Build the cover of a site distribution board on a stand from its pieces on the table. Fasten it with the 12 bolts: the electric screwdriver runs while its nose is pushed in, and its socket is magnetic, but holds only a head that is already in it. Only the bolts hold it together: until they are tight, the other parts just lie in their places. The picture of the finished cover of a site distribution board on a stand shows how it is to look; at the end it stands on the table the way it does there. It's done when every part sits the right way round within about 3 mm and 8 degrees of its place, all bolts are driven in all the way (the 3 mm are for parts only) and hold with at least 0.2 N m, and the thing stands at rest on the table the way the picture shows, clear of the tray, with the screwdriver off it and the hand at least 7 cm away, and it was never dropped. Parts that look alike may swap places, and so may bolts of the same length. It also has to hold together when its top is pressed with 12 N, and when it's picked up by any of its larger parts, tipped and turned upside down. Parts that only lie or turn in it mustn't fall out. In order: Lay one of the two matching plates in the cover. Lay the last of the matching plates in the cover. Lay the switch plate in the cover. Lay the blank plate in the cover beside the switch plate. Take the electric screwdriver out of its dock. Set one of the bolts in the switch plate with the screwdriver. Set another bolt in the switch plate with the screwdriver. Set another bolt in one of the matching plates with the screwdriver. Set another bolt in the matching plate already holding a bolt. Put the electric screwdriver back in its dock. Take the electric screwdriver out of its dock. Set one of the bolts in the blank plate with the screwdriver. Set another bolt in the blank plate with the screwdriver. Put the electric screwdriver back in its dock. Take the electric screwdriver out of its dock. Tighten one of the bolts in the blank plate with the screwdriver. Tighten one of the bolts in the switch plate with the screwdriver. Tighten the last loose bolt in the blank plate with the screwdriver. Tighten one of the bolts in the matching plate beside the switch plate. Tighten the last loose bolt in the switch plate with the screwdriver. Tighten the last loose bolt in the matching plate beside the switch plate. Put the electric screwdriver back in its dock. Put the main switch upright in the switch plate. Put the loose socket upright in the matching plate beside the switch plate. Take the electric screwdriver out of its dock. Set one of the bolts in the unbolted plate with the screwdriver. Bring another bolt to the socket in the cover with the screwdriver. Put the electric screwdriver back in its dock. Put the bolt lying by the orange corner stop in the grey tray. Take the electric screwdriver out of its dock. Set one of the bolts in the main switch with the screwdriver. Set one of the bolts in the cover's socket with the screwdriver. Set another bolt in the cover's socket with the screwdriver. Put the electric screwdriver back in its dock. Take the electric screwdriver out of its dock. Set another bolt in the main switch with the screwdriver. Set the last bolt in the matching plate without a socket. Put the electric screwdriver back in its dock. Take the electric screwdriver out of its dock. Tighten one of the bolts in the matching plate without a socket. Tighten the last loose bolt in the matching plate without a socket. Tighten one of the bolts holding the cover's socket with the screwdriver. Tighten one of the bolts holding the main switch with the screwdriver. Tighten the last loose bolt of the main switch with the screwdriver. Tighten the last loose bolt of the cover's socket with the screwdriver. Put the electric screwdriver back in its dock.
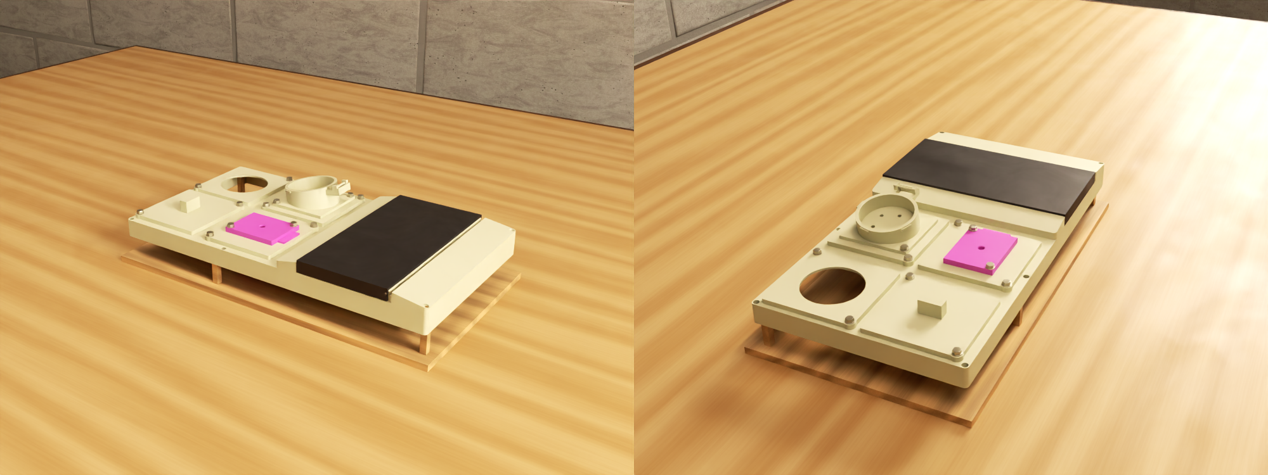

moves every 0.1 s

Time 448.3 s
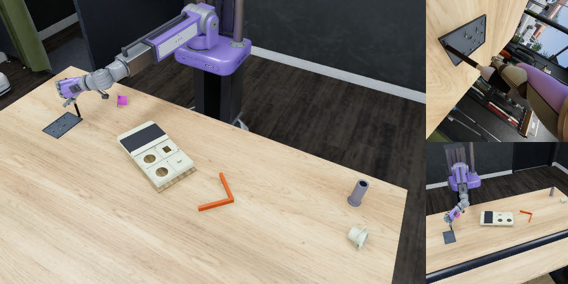C545 R341718548438530573428516432000t565595579i521542586m505534580r489533577l472537572e407694551

R494498503497497495500
R489500504495494492500
R484501505494492489500
R481504505493491487500
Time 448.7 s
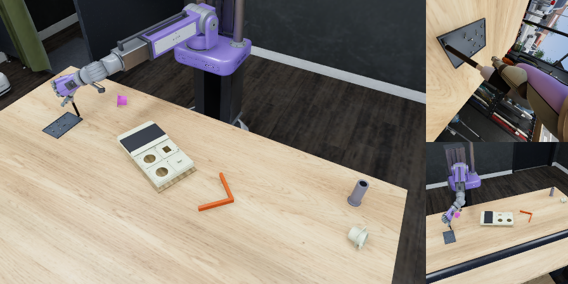C545 R336720549437543565437520425000t565595579i521542586m505534580r489533577l472537572e402690556

R481505504492490486500
R481506504492490486500
R481507503492490486500
R482509502492490485500
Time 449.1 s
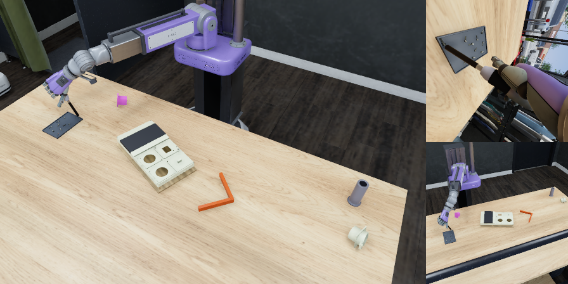C545 R328724550439562550453523415000t565595579i521542586m505534580r489533576l472537572e390685565

R483510501492490485500
R484511500492490486500
R484512500492490486500
R485514499492490486500
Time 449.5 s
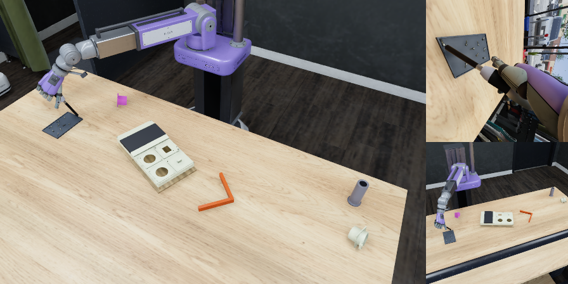C545 R321730549447578534471521407000t565595579i521542586m505534580r489533576l472537571e376684572

R486515498492490486500
R487516496492490485500l501499498
R487517496492491485500
R488517495492491485500
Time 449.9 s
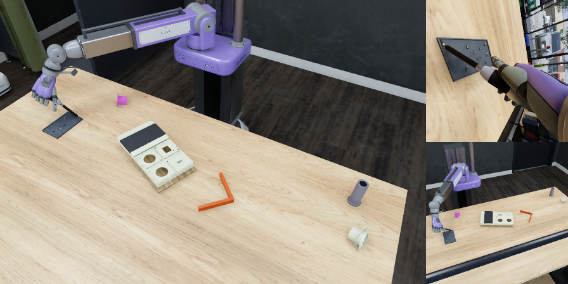C545 R316738546461590519488515402000t565595579i521542586m505534580r489533576l473537571e360687577

R489518495493490485500
R490518494493490486500
R492518494493491487500
R495514495494493489500
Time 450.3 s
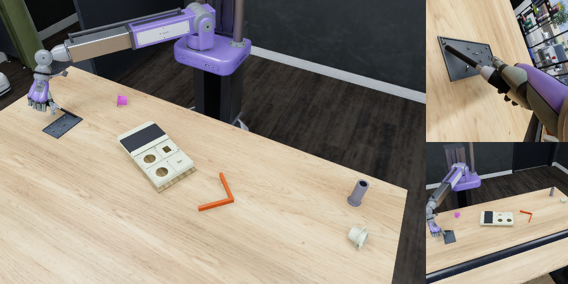C545 R312746543477597505503506400000t565595579i521542586m505534580r489533576l473537571e344693579

R497509496496495492500
R499504498
hold
hold
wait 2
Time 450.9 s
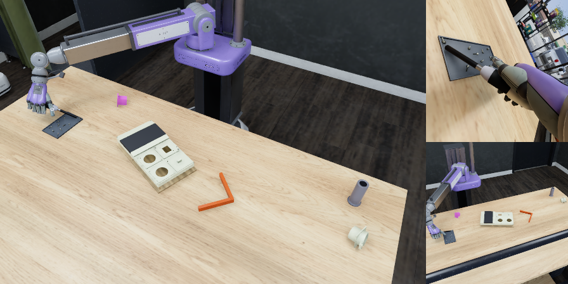C545 R312748542482598502507503400000t565595579i521542586m505534580r489533576l473537571e338696580

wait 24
R502495500500500502500
R504491499500500505500
R508484498500499509500
R511478498501499513500
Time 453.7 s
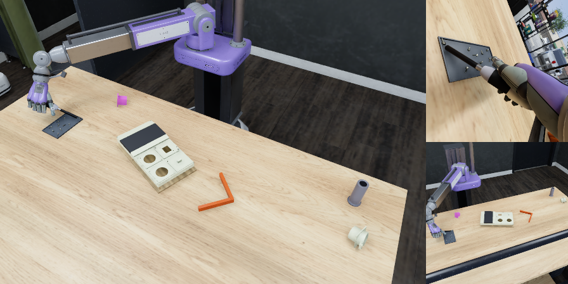C545 R313745541475597502507504400000t565595579i521542586m505534580r489533576l473537571e343694579

R514476498501500516500
R515476497501500516500
R516476497501499516500
R518477497501499517500
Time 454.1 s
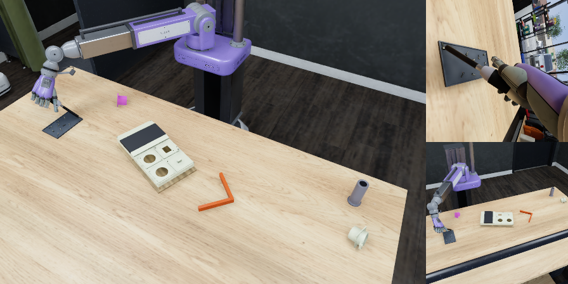C545 R318735540453588503506507400000t565595579i521542586m505534580r489533576l473537571e359687579

R519479496501500517500
R519480497501500517500
R520482497502499517500
R521484497502499517500
